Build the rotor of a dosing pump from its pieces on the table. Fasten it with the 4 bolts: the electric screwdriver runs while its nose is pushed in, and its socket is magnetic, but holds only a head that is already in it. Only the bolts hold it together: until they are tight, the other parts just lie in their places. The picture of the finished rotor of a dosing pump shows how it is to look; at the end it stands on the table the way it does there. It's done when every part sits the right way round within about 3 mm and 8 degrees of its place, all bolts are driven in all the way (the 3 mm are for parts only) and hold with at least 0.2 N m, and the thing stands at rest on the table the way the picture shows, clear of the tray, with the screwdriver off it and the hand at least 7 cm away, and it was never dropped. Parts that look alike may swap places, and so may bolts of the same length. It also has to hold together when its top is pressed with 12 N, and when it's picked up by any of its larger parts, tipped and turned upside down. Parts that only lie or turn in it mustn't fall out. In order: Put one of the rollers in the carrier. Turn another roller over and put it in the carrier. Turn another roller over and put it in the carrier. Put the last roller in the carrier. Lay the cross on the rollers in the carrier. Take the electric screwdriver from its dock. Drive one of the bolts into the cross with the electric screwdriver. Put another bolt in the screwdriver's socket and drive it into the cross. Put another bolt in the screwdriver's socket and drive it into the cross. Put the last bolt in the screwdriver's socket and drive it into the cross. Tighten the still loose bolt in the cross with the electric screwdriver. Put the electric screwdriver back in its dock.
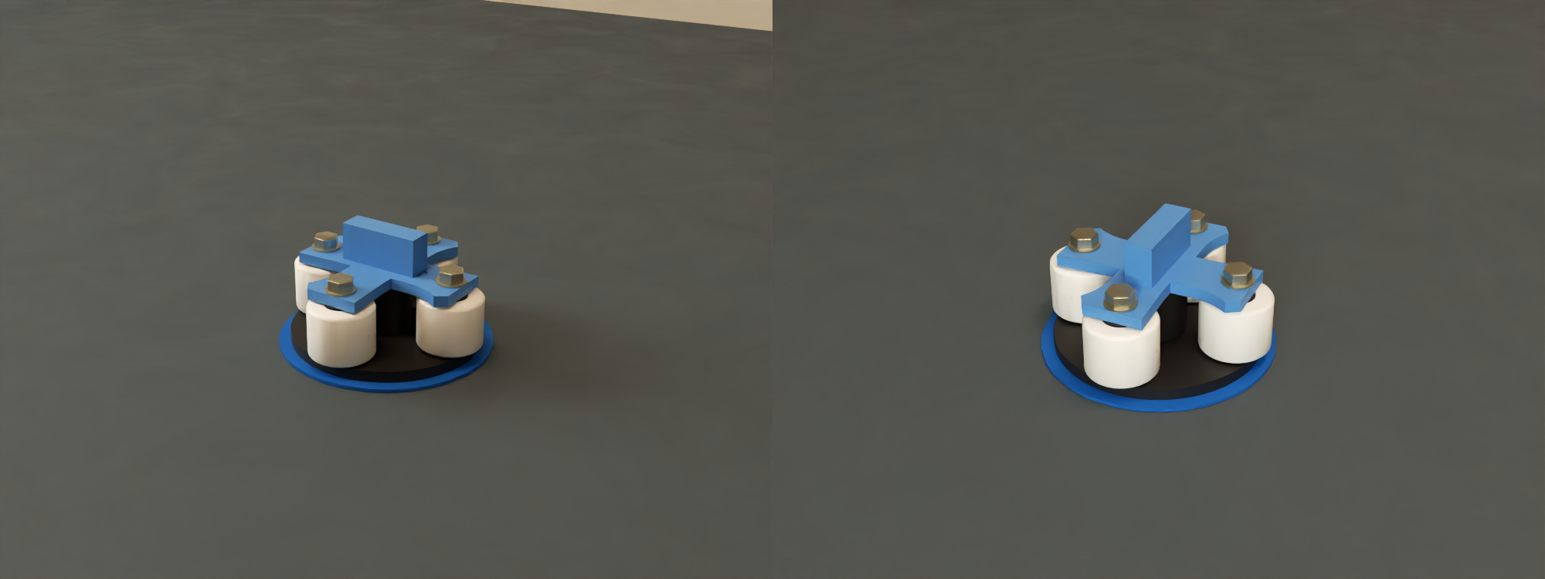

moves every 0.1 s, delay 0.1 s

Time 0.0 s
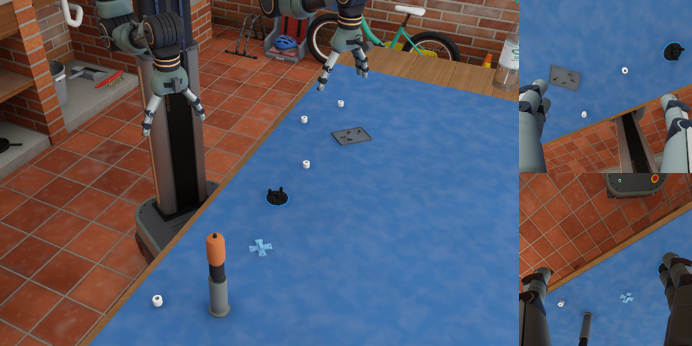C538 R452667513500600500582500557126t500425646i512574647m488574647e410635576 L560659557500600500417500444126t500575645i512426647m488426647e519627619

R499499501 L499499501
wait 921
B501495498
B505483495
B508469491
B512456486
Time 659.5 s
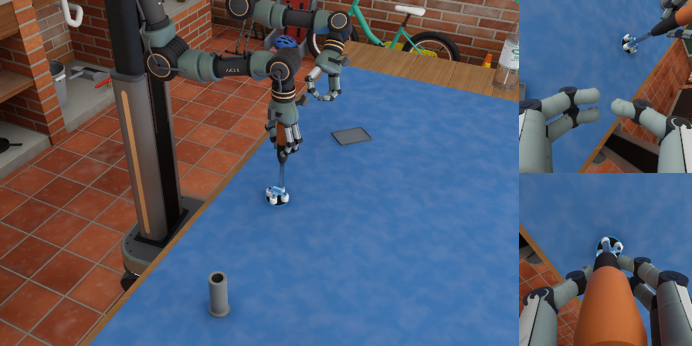C538 R520692521502600499565498424021t500481645i512520646m488517646e444642549 L549689581473573438420447473011t500515629i512486631m488487631e492639646

hold
R498503501
hold
hold
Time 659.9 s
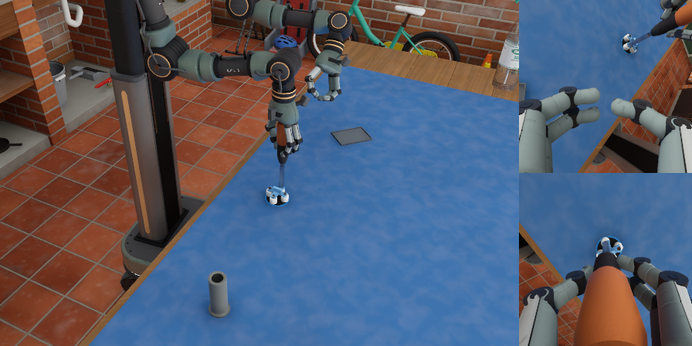C538 R520692521501600499565498424021t500480645i512520646m488518646e445642549 L549689581473573438420447473011t500515629i512486631m488487631e492639646

hold
hold
hold
R498500501
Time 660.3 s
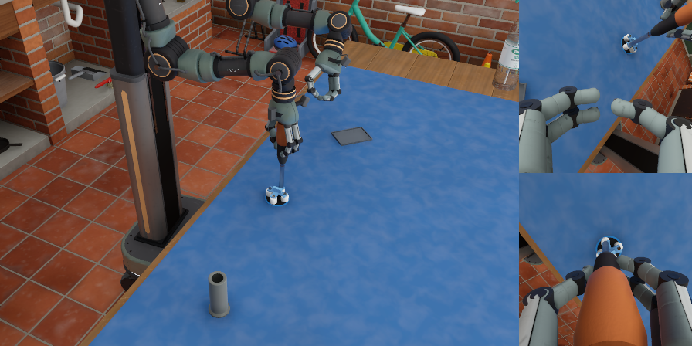C538 R520692521501600499565498424021t500481645i512520646m488517646e445642549 L549689581473573438420447473011t500515629i512486631m488487631e492639646

R498497501
hold
hold
R498500501
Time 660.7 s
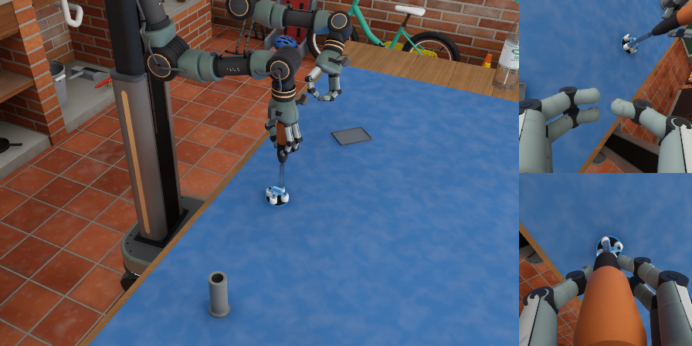C538 R520691521501600499565498424021t500481645i512520646m488517646e445642549 L549689581472573438420447473011t500515629i512486631m488487631e492639646

hold
hold
R499500501
hold
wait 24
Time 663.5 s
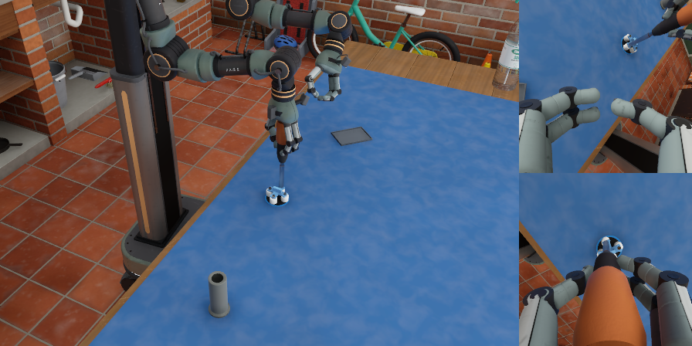C538 R519691521501600499565498424021t500481645i512520646m488517646e444642549 L549689581472573438420447473011t500515629i512486631m488487631e492639646

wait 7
Ri500478490
hold
hold
hold
hold
hold
hold
R498500498503500499500
R496500491508500497500
R494501485512500496500
R492502482515500495500
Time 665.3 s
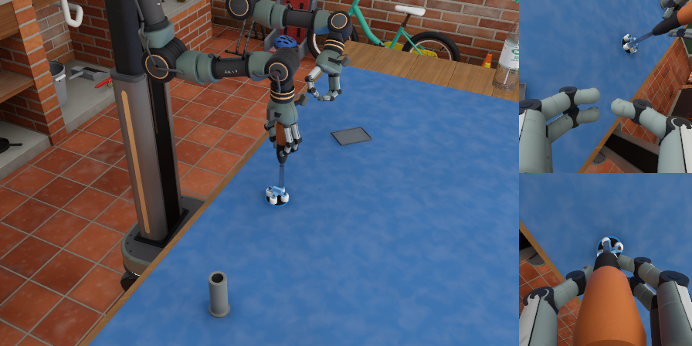C538 R519691520503600503565500424021t500481645i512520646m488518646e443642545 L549689581472573438420447473011t500515629i512486631m488487631e492639646

R492503482516500494500
R491504481516500494500
R491505481515500495500
R492506482515500495500
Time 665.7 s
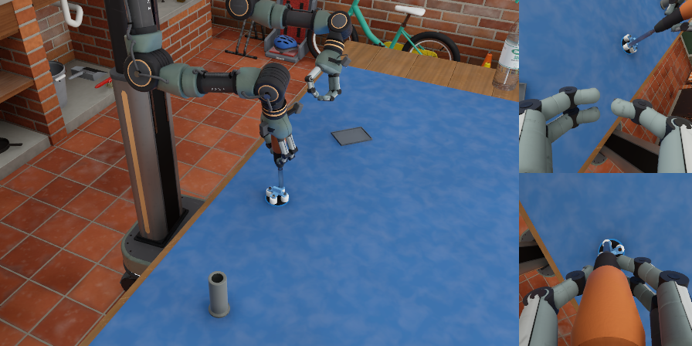C538 R517692513511597524565511425021t500481645i512520646m488517646e436640527 L549689581473573438420447473011t500515629i512486631m488487631e492639646

R494504485512500496500
R496500491
R498495498502500499500
R499489500
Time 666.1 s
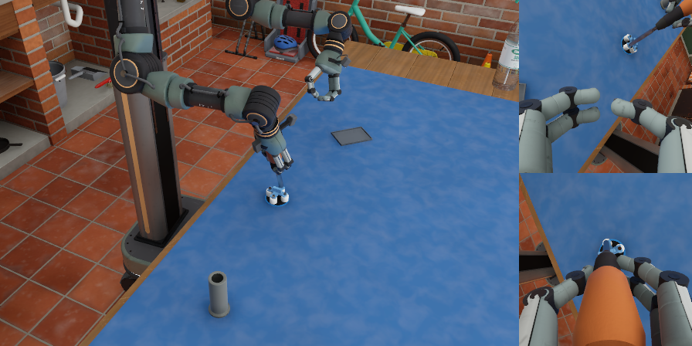C538 R514694507516591539566519427021t500481645i512520646m488517646e432636517 L549689581473573438420447473011t500515629i512486631m488487631e492639646

R499484501498500500500
R500481503496500501500
R500476502493500503500
R499468497490500504500
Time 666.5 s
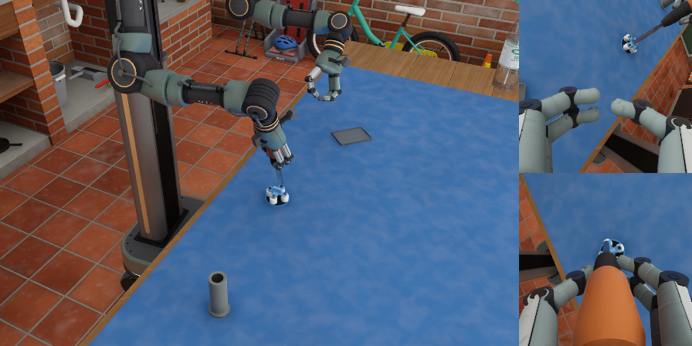C538 R514689507515592537566518427021t500481645i512520646m488517646e431636515 L549689581472573438420447473011t500515629i512486631m488487631e492639646

R494467485490500504500
R488476469492500503500
R483485456494500502500
R481490452495500502500
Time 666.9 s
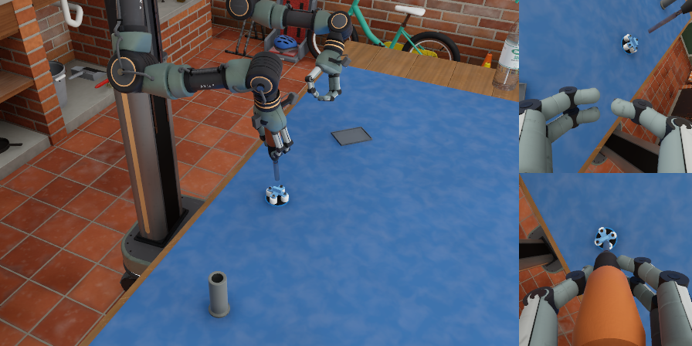C538 R512678501510596524565512425021t500481645i512520646m488517646e431633511 L549689581472573438420447473011t500515629i512486631m488487631e492639646

R480490450495500502500
R481489451496500501500
R481488452496500501500
R480489452495500501500
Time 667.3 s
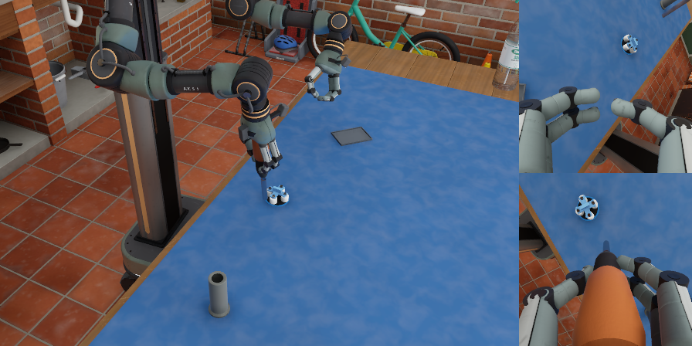C538 R504675479508598518565509424021t500481645i512520646m488517646e425623497 L549689581473573438420447473011t500515629i512486631m488487631e492639646

R481490454494500502500
R480491454494500502500
R481490454495500501500
R480490456495500501500
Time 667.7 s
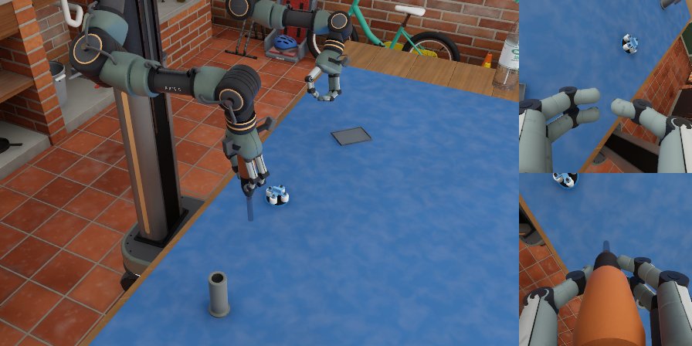C538 R496671459506599511564505424021t500481645i512520646m488517646e421613488 L549689581473573438420447473011t500515629i512486631m488487631e492639646

R480489456495500502500
R481490455495500502500
R482490453495500502500
R482490453495500502500
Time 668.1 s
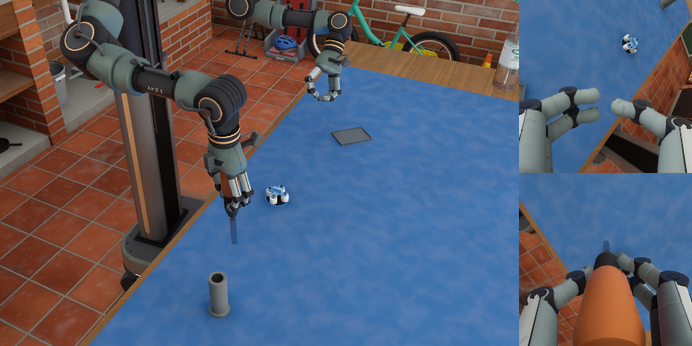C538 R488668439503600505564501423021t500481645i512520646m488517646e421606483 L549689581473573438420447473011t500515629i512486631m488487631e492639646

R485493463496500501500
R490499477497500501500
R494503491i500478491
hold
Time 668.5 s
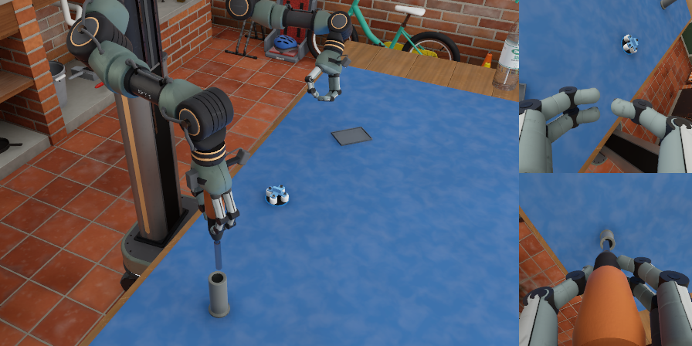C538 R482666422501600500564499423021t500481645i512520646m488517646e426603480 L549689581473573438420447473011t500515629i512486631m488487631e492639646

R499498502
R499497502499500500500
hold
hold
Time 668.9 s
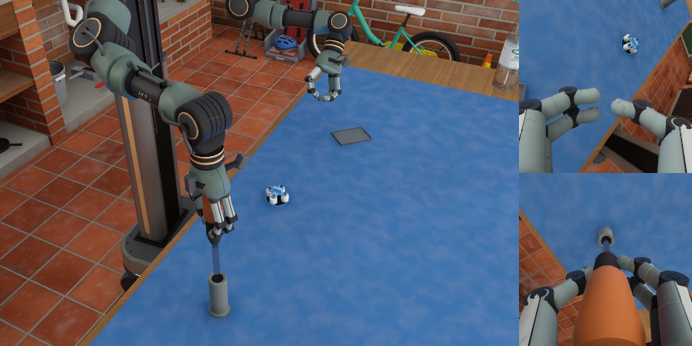C538 R482667421501600499564499423021t500481645i512520646m488517646e427604481 L549689581473573438420447473011t500515629i512486631m488487631e492639646

hold
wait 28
R500498502
R500504502
R500512502
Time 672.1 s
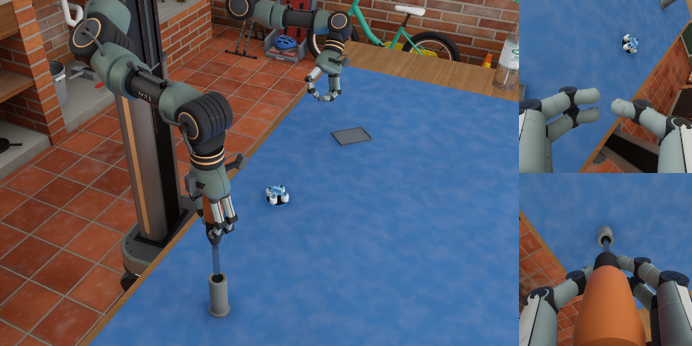C538 R482668421501600499564498423021t500481645i512520646m488517646e426604481 L549689581473573438420447473011t500515629i512486631m488487631e492639646

R499521502
R499526501
R499530502
R500530502
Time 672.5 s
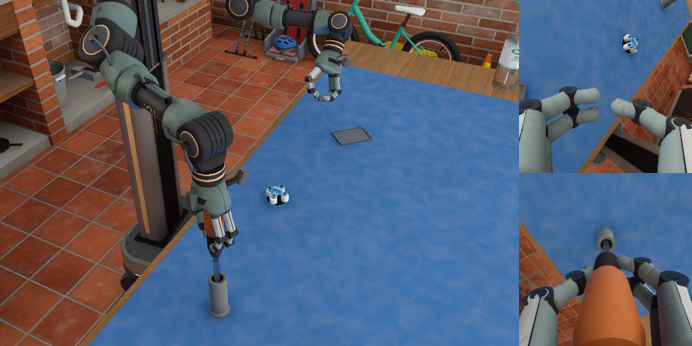C538 R482678421501600499564499423021t500481645i512520646m488517646e430607483 L549689581473573438420447473011t500515629i512486631m488487631e492639646

R499528503
R499524502
R499515502
R499508502
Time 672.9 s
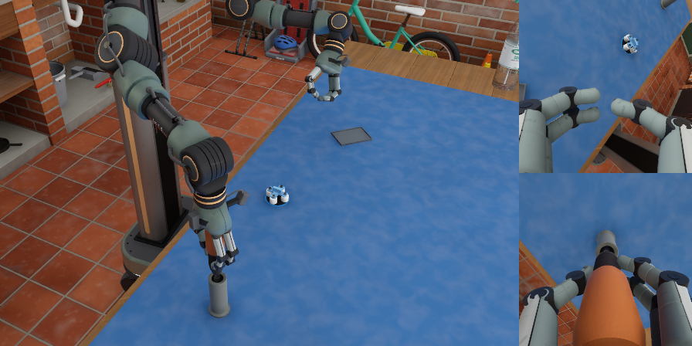C538 R482690422501600499564499423021t500481645i512520646m488517646e436611486 L549689581473573438420447473011t500515629i512486631m488487631e492639646

R499503501
R499502501
R500501501
R499501502
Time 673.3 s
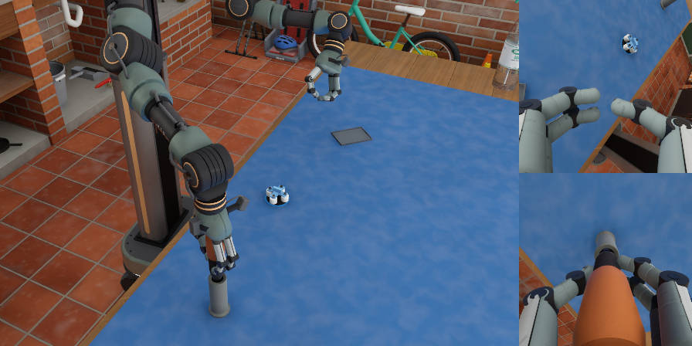C538 R482693421501600499564498423021t500481645i512520646m488517646e439612486 L549689581473573438420447473011t500515629i512486631m488487631e492639646

R499501502t500524489
R499501502
R499501501
R499501502
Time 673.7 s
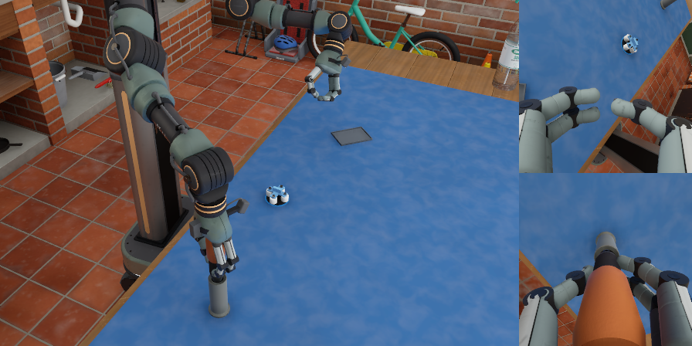C538 R482695421501600499564499423021t500481645i512520646m488517646e440612487 L549689581472573438420447473011t500515629i512486631m488487631e492639646

R499502502
R499502501
hold
hold
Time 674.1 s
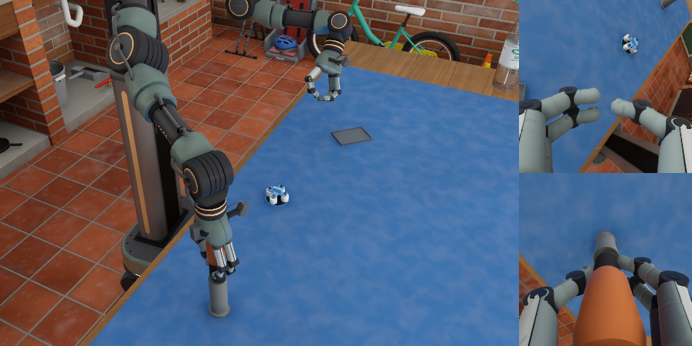C538 R482696421501600499564498423021t500481645i512520646m488517646e442612487 L549689581473573438420447473011t500515629i512486631m488487631e492639646

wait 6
R499501502t500512496i500489497m500493498
Rt500499500i500499500m500499500
Rt500499500i500501500m500502500
Rt500497500i500502500m500503500
Rt500497500i500503500m500504500
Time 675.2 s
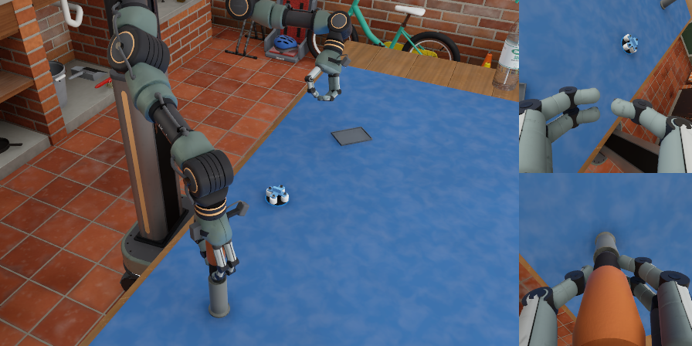C538 R482696421501600498564498423024t500479645i512522646m488518647e442612487 L549689581473573438420447473011t500515629i512486631m488487631e492639646

R499500502t500492500i500508500m500511500
Rt500484500i500519500m500519500
R499500502t500485500i500516500
Rt500489500i500509500
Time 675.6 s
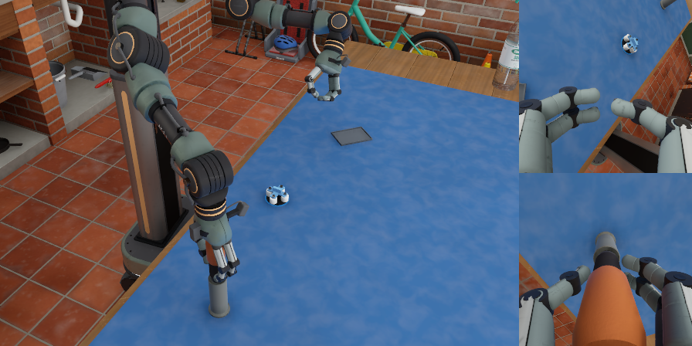C538 R482696421501600499564498423041t500471645i512530646m488528647e442612487 L549689581473573438420447473011t500515629i512486631m488487631e492639646

hold
hold
hold
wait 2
R499494502
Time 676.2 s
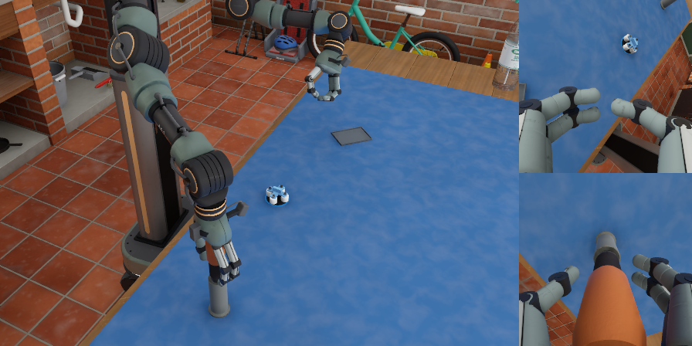C538 R482696421501600499564498423062t500460645i512539646m488539647e442612487 L549689581473573438420447473011t500515629i512486631m488487631e492639646

R499483502
R499471501
R499462502
R500458503
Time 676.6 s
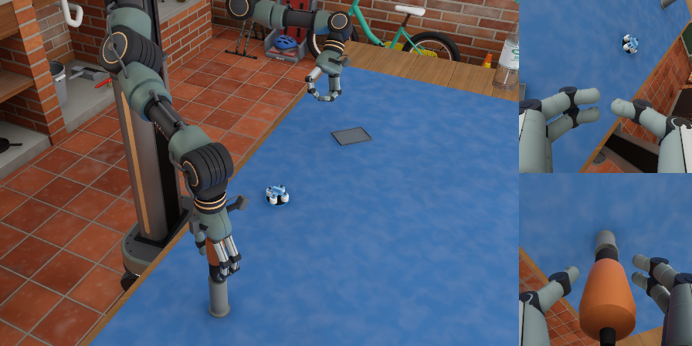C538 R482691421501600499564498423062t500460645i512539646m488539647e437611486 L549689581472573438420447473011t500515629i512486631m488487631e492639646

R501455503
R501459503
R500466501
R499476501
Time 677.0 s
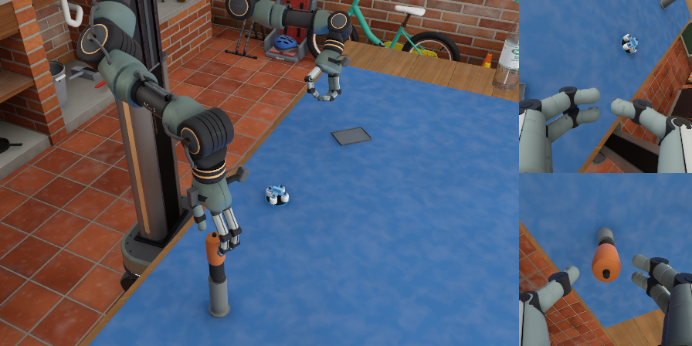C538 R482674422501600498564498424062t500460645i512539646m488539647e429607482 L549689581472573438420447473011t500515629i512486631m488487631e492639646

hold
hold
hold
hold
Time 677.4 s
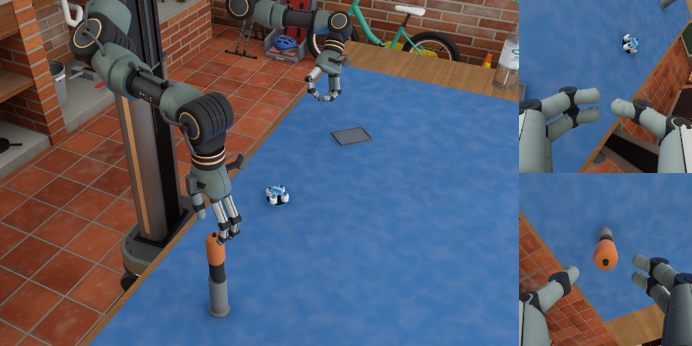C538 R482668422501600499564498423062t500460645i512539646m488539647e427604481 L549689581473573438420447473011t500515629i512486631m488487631e492639646

R499498501
hold
hold
hold
